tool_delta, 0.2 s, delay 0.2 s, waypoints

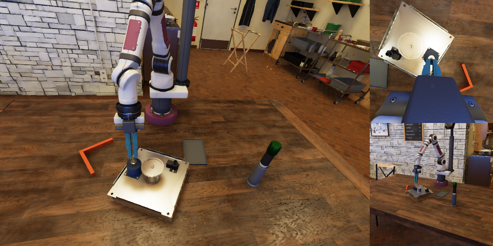R -120 438 365, 4 97 -22, -98 0 -18, 5. Camera 1329, 7 62 78, 99 -11 0

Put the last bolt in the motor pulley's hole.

R498500504500500501495
